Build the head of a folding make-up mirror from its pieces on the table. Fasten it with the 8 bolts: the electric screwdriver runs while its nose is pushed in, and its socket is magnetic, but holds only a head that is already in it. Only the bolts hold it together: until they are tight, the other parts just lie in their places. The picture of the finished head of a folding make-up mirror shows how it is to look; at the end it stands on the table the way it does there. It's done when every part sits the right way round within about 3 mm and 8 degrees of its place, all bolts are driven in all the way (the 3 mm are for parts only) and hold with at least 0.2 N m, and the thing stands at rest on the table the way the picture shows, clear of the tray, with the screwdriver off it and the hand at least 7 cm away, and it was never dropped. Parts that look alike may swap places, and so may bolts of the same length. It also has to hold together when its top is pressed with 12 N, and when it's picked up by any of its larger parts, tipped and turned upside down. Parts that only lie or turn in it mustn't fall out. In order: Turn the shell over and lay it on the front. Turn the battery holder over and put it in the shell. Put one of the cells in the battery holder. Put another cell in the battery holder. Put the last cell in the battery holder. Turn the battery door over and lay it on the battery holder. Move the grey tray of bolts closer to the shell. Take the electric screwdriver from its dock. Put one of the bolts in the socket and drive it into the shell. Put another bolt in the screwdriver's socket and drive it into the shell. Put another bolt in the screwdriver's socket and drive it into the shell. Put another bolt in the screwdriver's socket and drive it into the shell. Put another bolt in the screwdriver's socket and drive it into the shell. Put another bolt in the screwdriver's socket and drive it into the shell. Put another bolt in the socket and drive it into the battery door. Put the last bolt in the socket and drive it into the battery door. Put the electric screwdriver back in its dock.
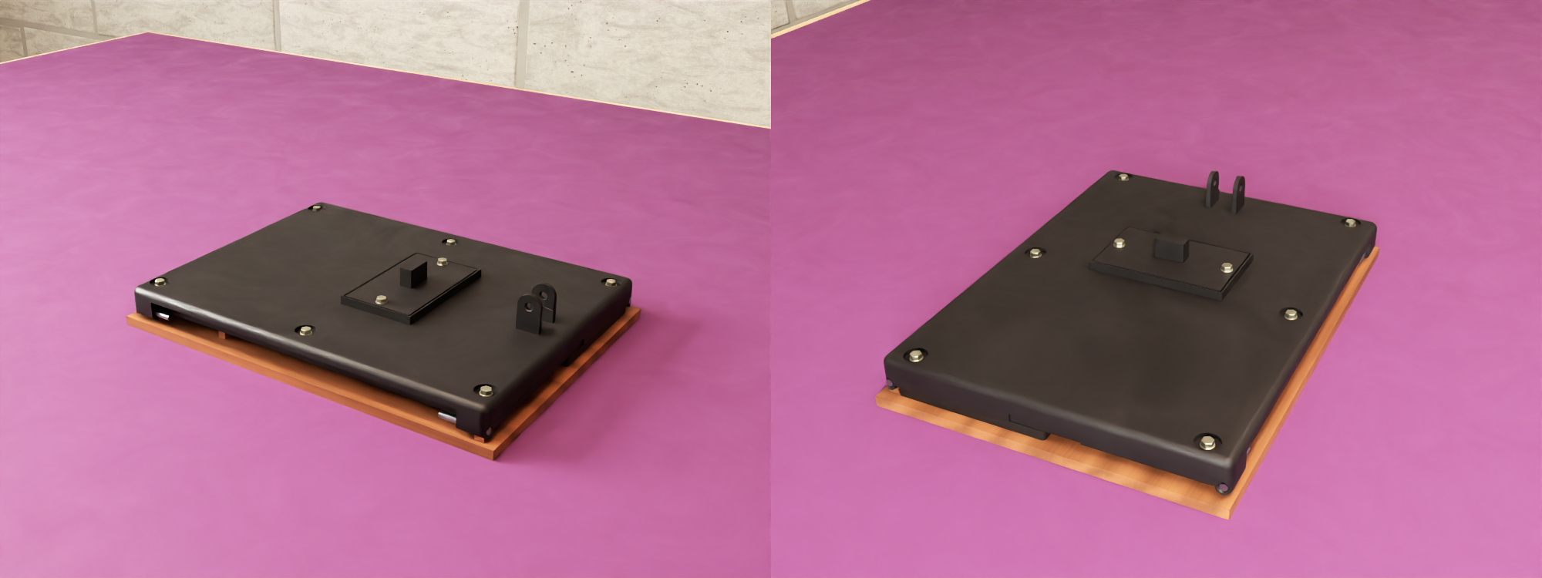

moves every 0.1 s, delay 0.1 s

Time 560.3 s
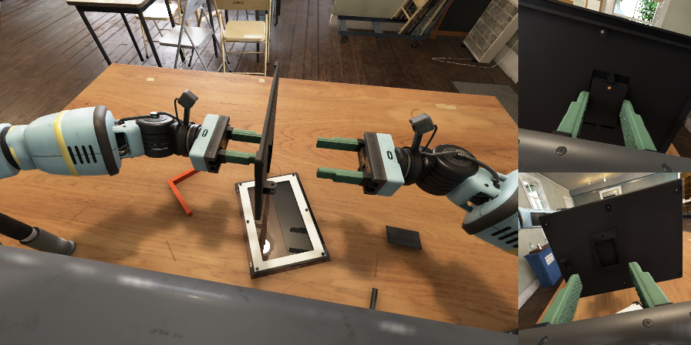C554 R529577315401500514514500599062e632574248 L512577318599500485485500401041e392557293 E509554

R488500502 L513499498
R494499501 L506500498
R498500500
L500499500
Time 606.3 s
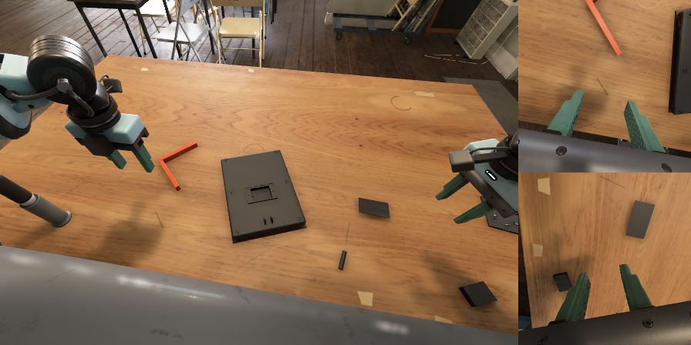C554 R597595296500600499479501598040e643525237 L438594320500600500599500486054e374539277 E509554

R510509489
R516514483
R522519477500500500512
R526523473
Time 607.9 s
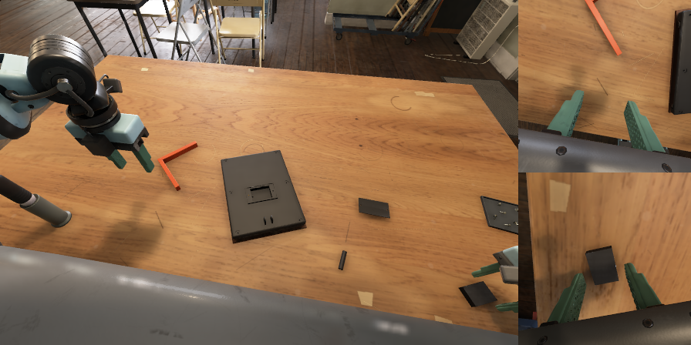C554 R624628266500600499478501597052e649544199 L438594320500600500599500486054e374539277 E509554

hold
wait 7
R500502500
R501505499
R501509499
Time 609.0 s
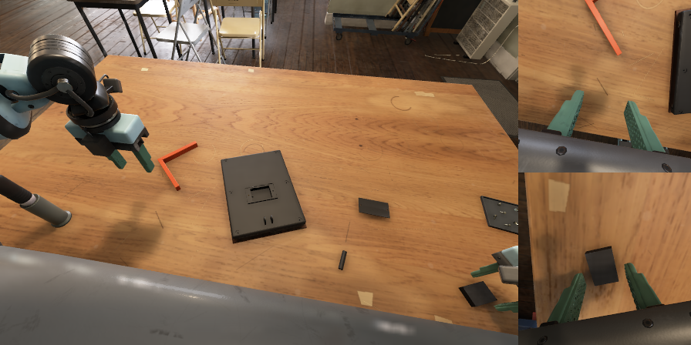C554 R624629266500600500478500597052e649544200 L438594320500600500599500486054e374539277 E509554

R501513499
R501513499
R501511499
R500507499
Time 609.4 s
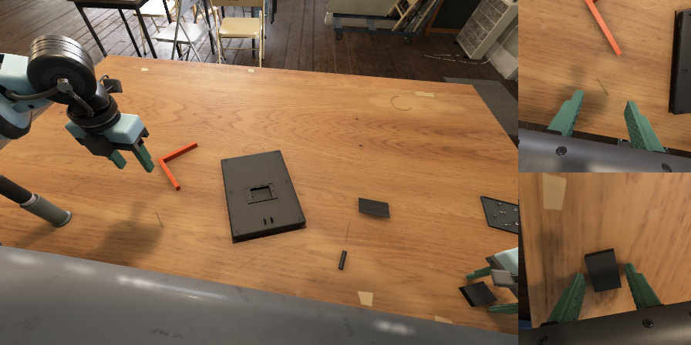C554 R625634266500600499478500597052e649544202 L438594320500600500599500486054e374539277 E509554

hold
hold
R500500500500500500460
R500500500500500500460
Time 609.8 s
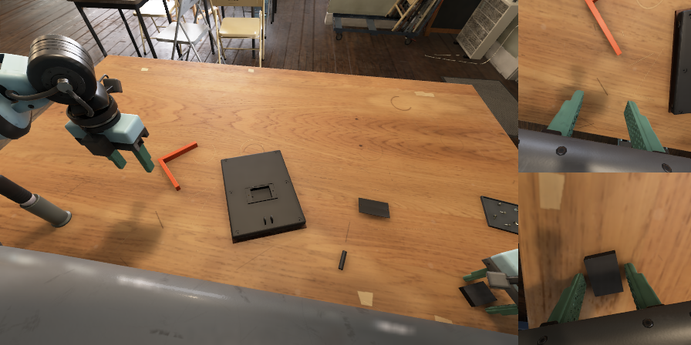C554 R625635266500600499478500597052e649544202 L438594320500600500599500486054e374539277 E509554

R500500500500500500460
R500500500500500500462
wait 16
L501500500
R500497500 L504499500499499497500
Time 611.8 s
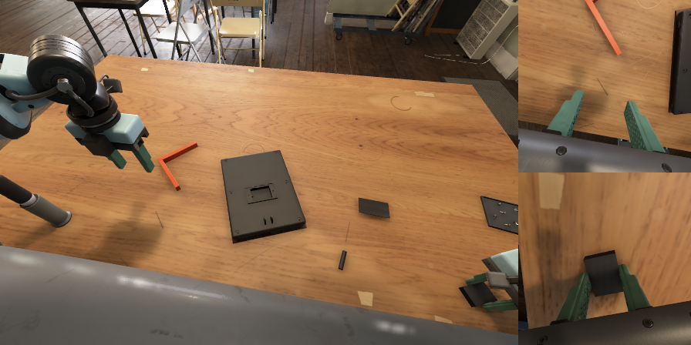C554 R625635266500600499478500597037e649544202 L438594320500600500599500486054e374539277 E509554

R500492500 L508499500499498494500
R500484500 L512498500498497491500
R499477500 L518497499497496487500
R494471502500501502500 L523496499497494483500
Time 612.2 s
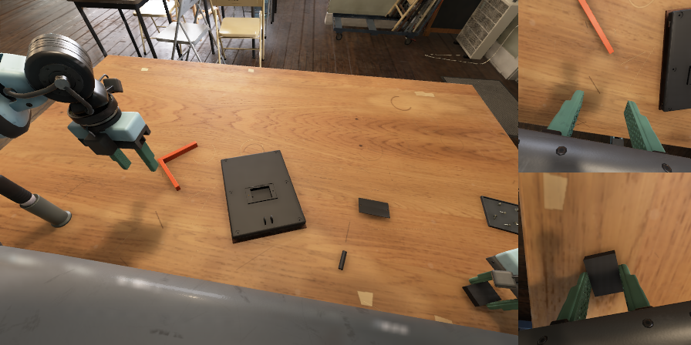C554 R625630266500600500478500597037e649544199 L443593320511599498599489489054e374540277 E509554

R488467504500503505500 L525496499496493481500
R479468510500506509500 L526495499495494481500
R470472516501508514500 L527494499494494481500
R462478521501510518500 L527493499494494480500
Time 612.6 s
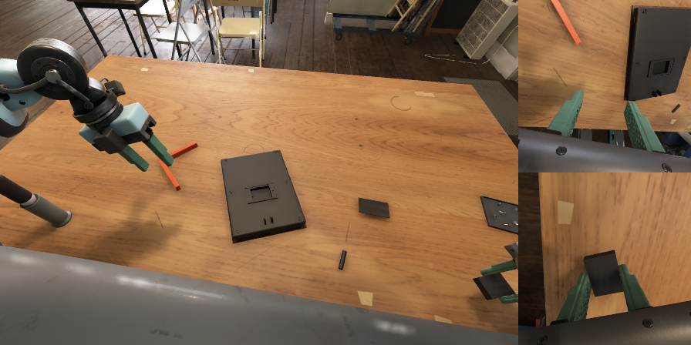C554 R620618268492600500483498598037e649544197 L452592320535593494594465499054e373541275 E509554

R456482524500511521500 L526493499494494480510
R453482525499512523500 L525493500494495481500
R452481524499512524500 L526492500493495481500
R453481524498512524500 L526491500492495481500e501506501
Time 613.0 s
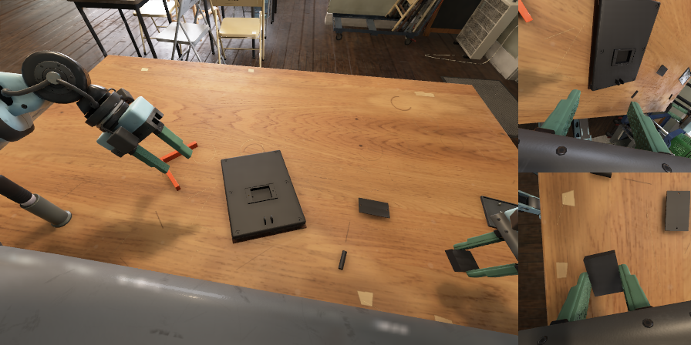C554 R598607279459591504503496600037e649540208 L465588320564576490576437512064e372546274 E509554

R454480524497511523500 L526491500492496481500
R453480525496510523500 L525491500492496481500
R453480525496510524500 L525492500492496481500
R453480524495509524500e496498528 L524492500492497481500
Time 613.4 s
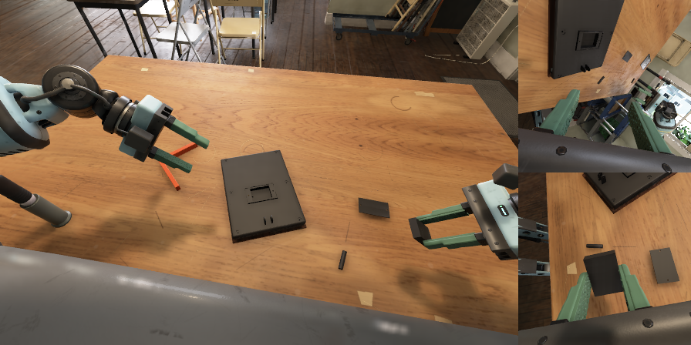C554 R577598290432572508518506598037e649539220 L477584320584553487554420526064e374550276 E509554

R454480523494508524500 L524491499491497481500
R454480523493508524500 L524491500491497481500
R454481523492507524500e492512532 L524493500491498482500
R454479523492505525500 L523491499492499483500
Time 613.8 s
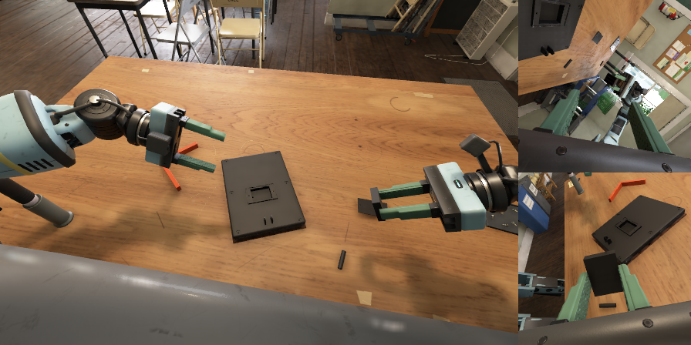C554 R557590300411545512525524594037e645543234 L488582320596525486529413539064e378560278 E509554

R456479524492505524500 L523492499492499484500e513522507
R457480523493504523500 L523493499494499488500
R459484521493503521500 L523497498496500492500
R461488519494502516500 L523498496498500495500
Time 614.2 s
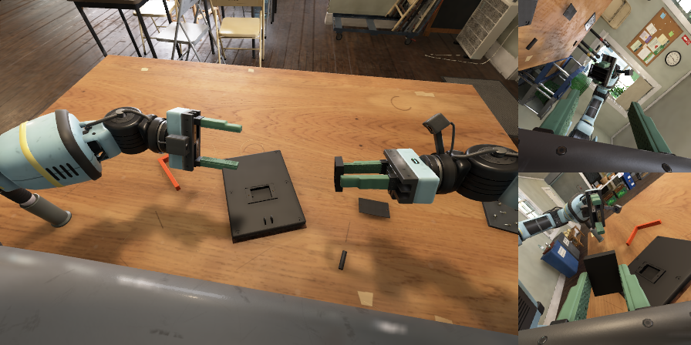C554 R537580310402513513518543588037e638552248 L498577319599503485510413548064e384568281 E509554

R463492516496502511500 L522499496
R467496510498501506500e483513521 L519499497
R474499505 L516500498
R482499503 L512500498
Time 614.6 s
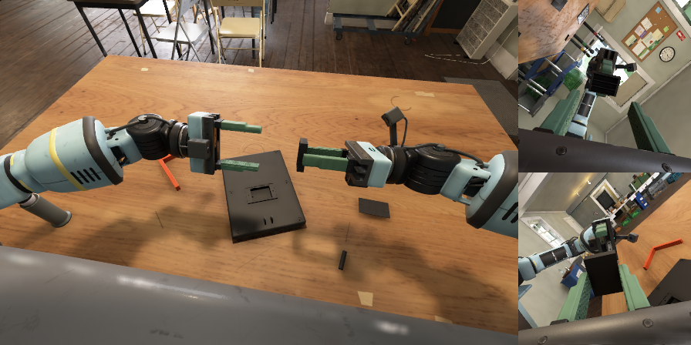C554 R523577315401500514513550585037e632558256 L506577318599500485507413549064e388570284 E509554

R489500501 L508500498
R495500500 L504500499
hold
R500500500 L500500500
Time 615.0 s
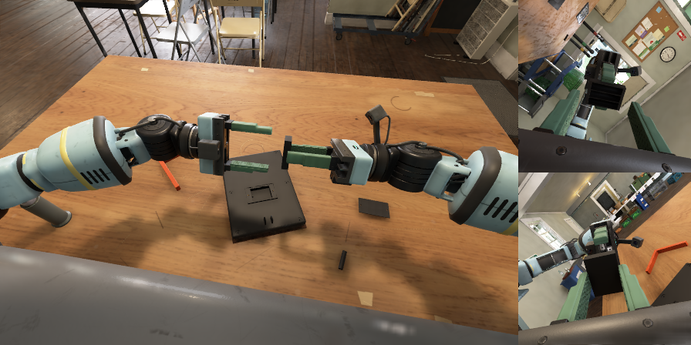C554 R518576316401500515513550586037e629559259 L510577318599500485507413549064e390571286 E509554

hold
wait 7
L502500499
L506499498
L509498497
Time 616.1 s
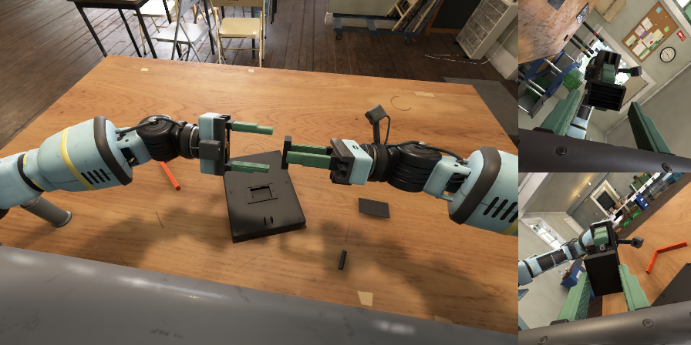C554 R518576316401500515513550586037e629559259 L511577317599500485507413549064e391571286 E509554

L510498496499501499500
L511499497
L510500499
R500500500500500501500 L507500499
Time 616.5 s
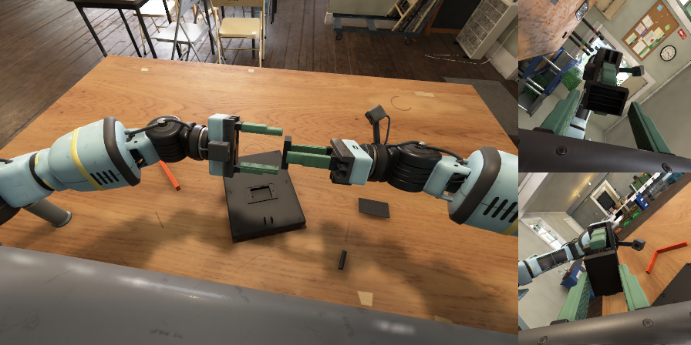C554 R518576316401500515513550586037e629559259 L516576316599499485507414550064e394572288 E509554

L504500499
hold
L501500500
L500500500500500500460
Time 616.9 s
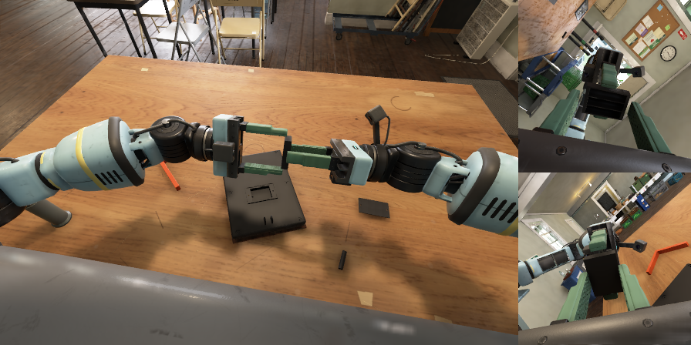C554 R518576316401499515512550586037e629560259 L517576316599499485507414550064e395573289 E509554

L500500500500500500460
L500499500500500500460
L500500500500500500490
L500500500500500500490
L500500500500500500490
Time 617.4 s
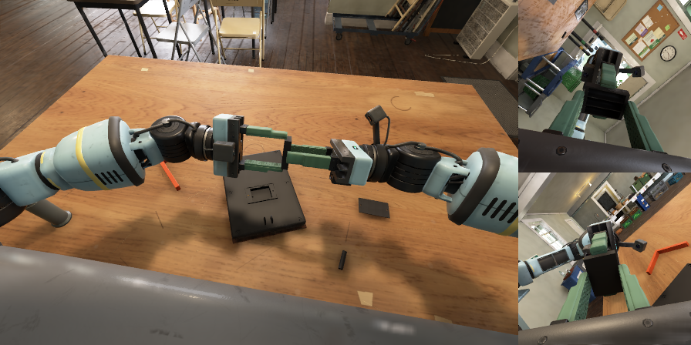C554 R518576316401499514512550586037e629560259 L517576316599499485507414550052e395573289 E509554

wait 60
R500500500500500500514
hold
hold
hold
hold
R501500500
R503500500 L498500500
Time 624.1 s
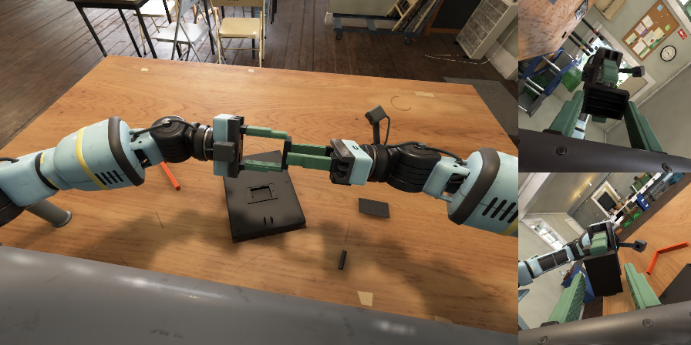C554 R518576316401499514512550586051e629560259 L517576316599499485507414550052e395573289 E509554

R508500499 L495501501500500501500
R513500498 L492503501501500504500
R519500497 L491508502502500508500e492480503
R525500495500500499500 L491514504503500514500
